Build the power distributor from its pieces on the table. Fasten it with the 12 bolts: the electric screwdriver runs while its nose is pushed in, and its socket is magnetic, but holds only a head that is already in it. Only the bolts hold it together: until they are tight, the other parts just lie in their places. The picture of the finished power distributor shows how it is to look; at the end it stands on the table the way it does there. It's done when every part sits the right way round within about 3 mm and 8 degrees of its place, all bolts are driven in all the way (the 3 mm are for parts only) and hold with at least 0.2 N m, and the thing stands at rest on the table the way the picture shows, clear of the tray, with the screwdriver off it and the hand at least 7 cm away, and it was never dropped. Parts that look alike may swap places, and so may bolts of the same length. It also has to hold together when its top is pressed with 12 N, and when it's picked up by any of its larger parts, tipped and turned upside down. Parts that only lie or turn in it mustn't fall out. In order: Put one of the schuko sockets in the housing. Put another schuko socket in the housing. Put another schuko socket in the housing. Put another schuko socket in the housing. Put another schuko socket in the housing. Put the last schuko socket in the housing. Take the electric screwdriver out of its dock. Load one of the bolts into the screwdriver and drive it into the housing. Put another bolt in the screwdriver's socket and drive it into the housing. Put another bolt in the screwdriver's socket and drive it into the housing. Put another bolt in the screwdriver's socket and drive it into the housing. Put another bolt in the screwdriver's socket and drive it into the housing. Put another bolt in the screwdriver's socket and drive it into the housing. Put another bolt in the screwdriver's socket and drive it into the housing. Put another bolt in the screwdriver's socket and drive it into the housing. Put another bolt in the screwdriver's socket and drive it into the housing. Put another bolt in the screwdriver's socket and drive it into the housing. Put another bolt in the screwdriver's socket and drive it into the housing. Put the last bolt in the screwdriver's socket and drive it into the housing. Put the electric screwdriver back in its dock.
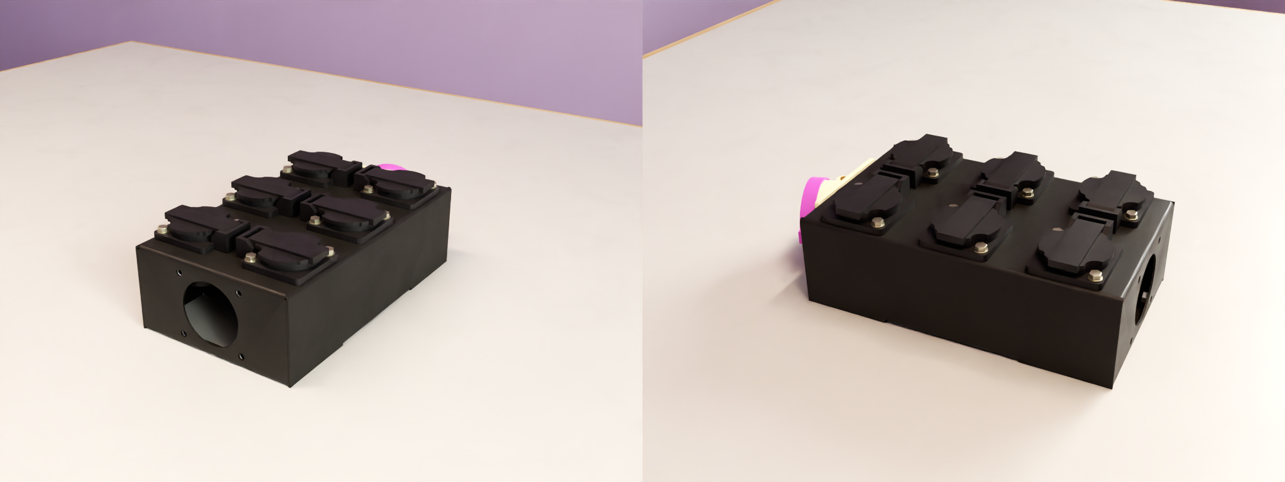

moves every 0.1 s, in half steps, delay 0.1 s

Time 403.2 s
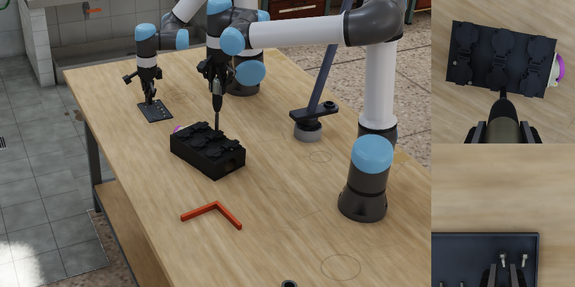C534 R443787758500600500460500591010 L508735687500600498421501562034

L498512499
hold
L500510500
hold
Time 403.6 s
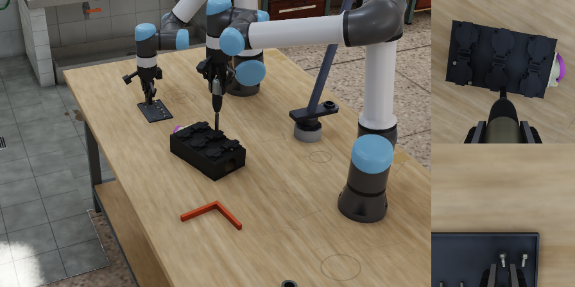C534 R443787758500600500460500591010 L508735687500600499421501561034

L500510500
hold
L500510500
L500510500
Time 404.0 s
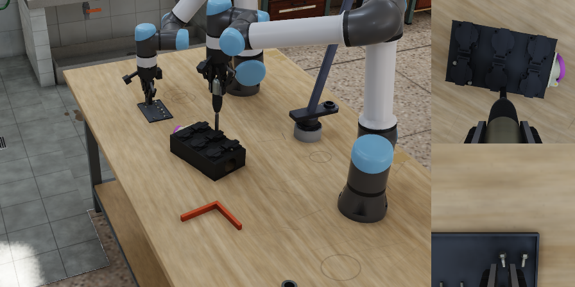C534 R443787758500600500460500591010 L508736687500600498421501561034

hold
hold
hold
hold
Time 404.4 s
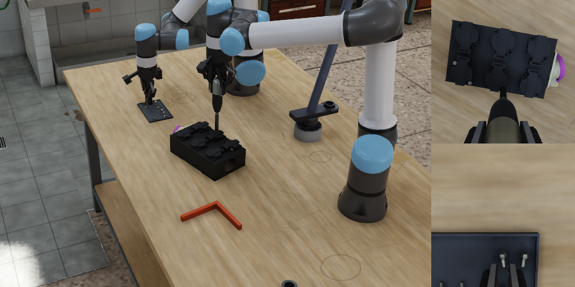C534 R443787758500600500460500591010 L508736687500600498421501561034

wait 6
L500508500
L500502500
L500490500
L500474500
L494458513500498500500
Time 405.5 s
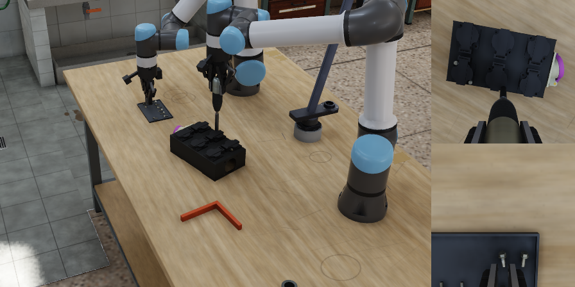C534 R443787758500600500460500591010 L508733687500600499421501562034

L486444532500494500500
L477454554500488500500
L469464573500484500500
L465474582500484500500
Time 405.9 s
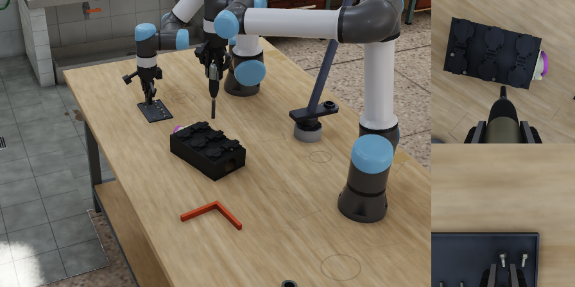C534 R443787758500600500460500591010 L503724698500600498416501555034

L464474584500484500500
L470478571500486500500
L479486551503490499500
L489492528503494499500
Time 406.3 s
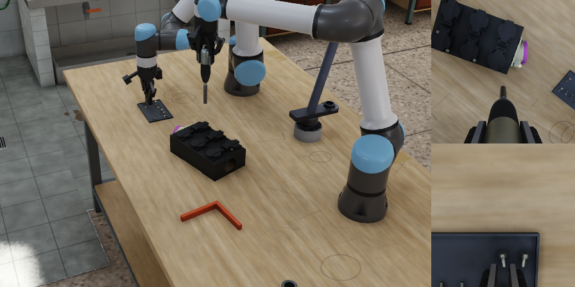C534 R443787758500600500460500591010 L497719713500600498411501546034

hold
hold
hold
hold
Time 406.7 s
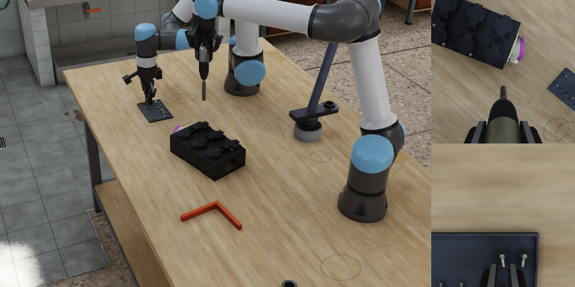C534 R443787758500600500460500591010 L496719714500600498411501545034

hold
L500498500
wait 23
R500502500500494500500
R500502500500486500500
R502504501500484500500
R502504501500486500500
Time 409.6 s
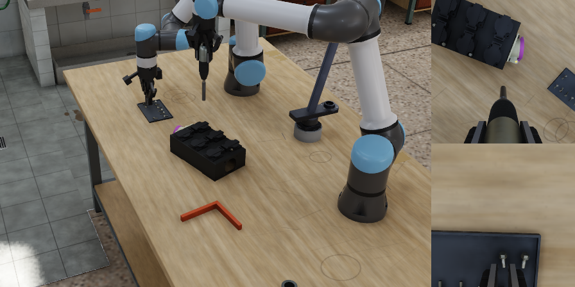C534 R443788758500600500454500589010 L496719714500600498411501545034

R502506501
R500508500
R500510500
R500510500
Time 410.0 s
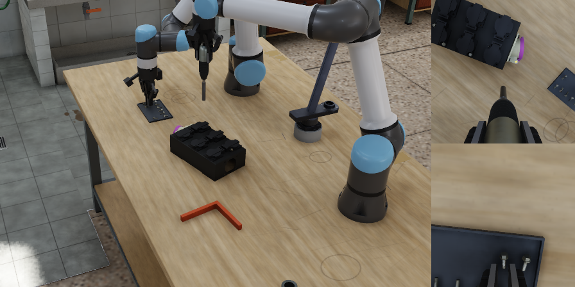C534 R444789759500600500450500586010 L496719714500600498411501545034

R500508500
R500506500
R500506500
hold
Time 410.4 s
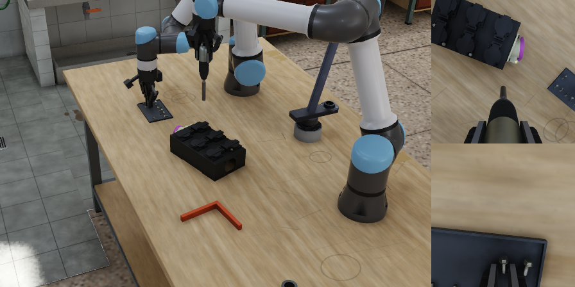C534 R444791759500600500450500586010 L496719714500600498411501545034

R500500500
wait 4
R500500500500500500490
hold
hold
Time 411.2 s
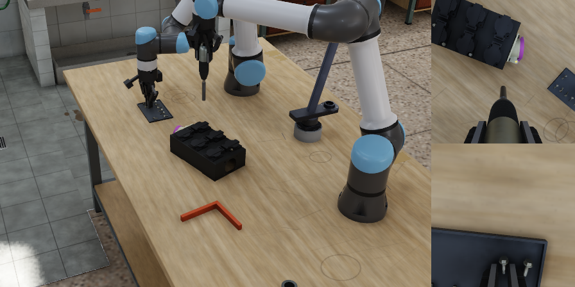C534 R444791759500600500450500586003 L496719714500600498411501545034

hold
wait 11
R500488500
R500474500
R503466495498490496500
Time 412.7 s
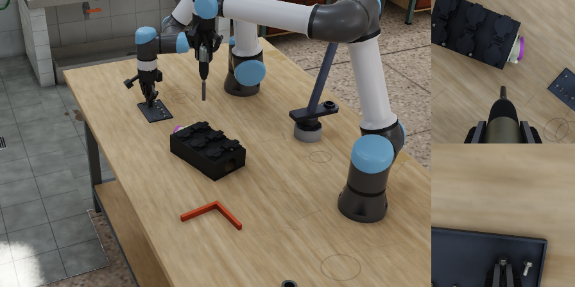C534 R444789759500600500450500586003 L496719714500600498411501545034

R512468489496478488500
R517476485494472484500
R518486483490468482500
R519492482490468482500
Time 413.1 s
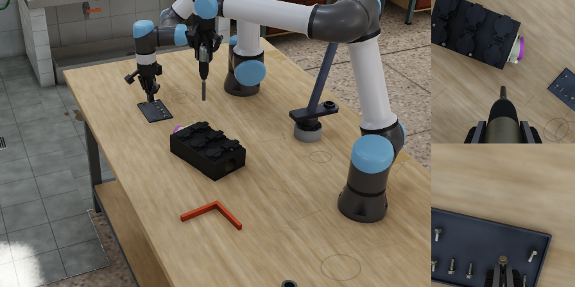C534 R446783756508600497436507577003 L496719714500600498411501545034

R518492483489468483500
R521494483487468484500
R523494484487468484500
R521494483487470484500
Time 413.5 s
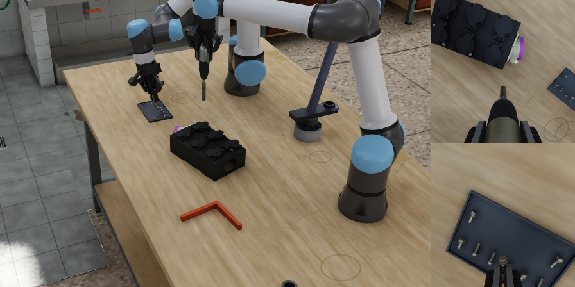C534 R451782752521597493421522558003 L496719714500600498411501545034

R519494482485470483500
R521494483482470484500
R523494484481470485500
R521494483481472485500
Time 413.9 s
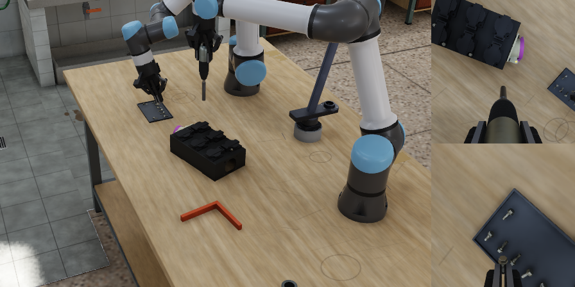C534 R455780748534593488414536535003 L496719714500600498411501545034

R521496483481472485500
R521494483481472485500
R520494484480474487500
R518494483477474487500
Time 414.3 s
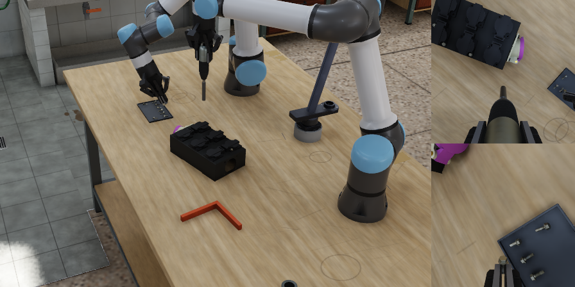C534 R460779745547587484413548510003 L496719714500600498411501545034

R519494482475474486500
R522494481475474486500
R522492481474476488500
R522492481473478487500
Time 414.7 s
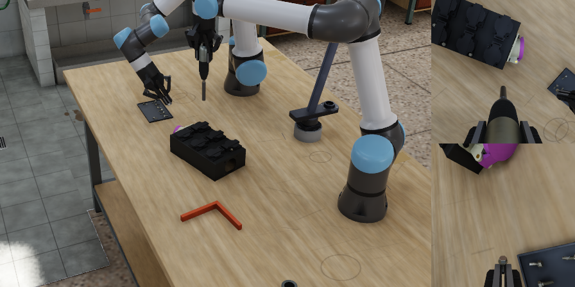C534 R465778741558579479418555483003 L496719714500600498411501545034

R522494481473478487500
R522492481472478489500
R522492481472480489500
R522492481469482489500
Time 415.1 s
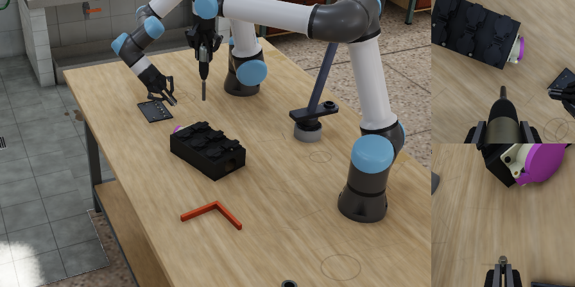C534 R470776736568569475428556458003 L496719714500600498411501545034

R522492481469482489500
R520492480469484489500
R520492480467486488500
R522494481466486490500
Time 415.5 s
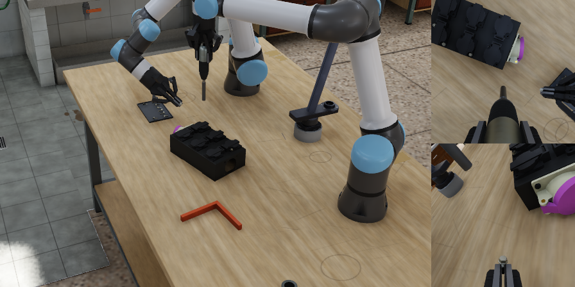C534 R474774732576557469439548437003 L496719714500600498411501545034

R522494481465486491500
R522494481467490493500
R523492479465492491500
R526492479465492491500
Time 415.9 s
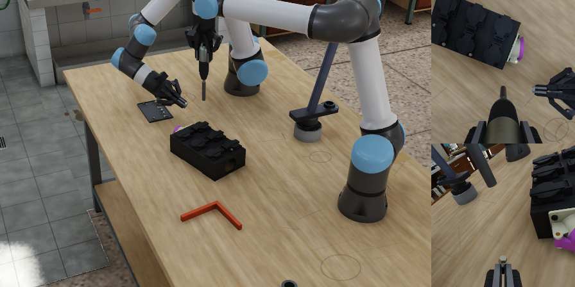C534 R479773728583543464448533421003 L496719714500600498411501545034

R526492479464492493500
R528490475464494493500
R531490475464498493500
R536486474469500496500
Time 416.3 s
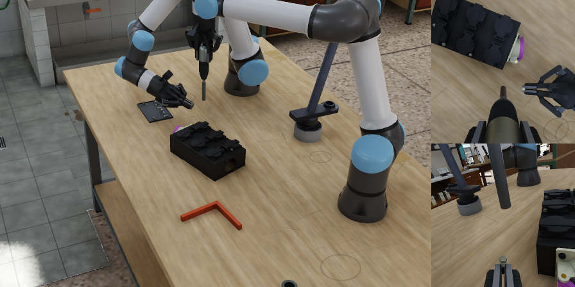C534 R486771722587529459454512412003 L496719714500600498411501545034

R544482474478500497500
R539482477487500498500
R527486484494500498500
R514492493
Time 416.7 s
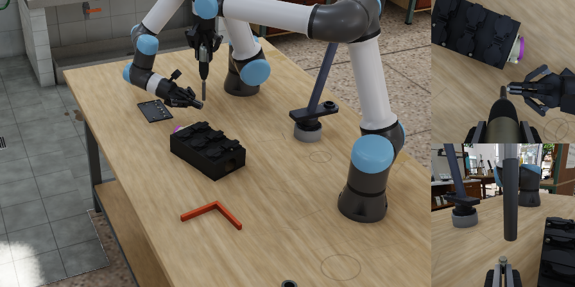C534 R494767717587521455454500411003 L496719714500600498411501545034

hold
hold
hold
hold
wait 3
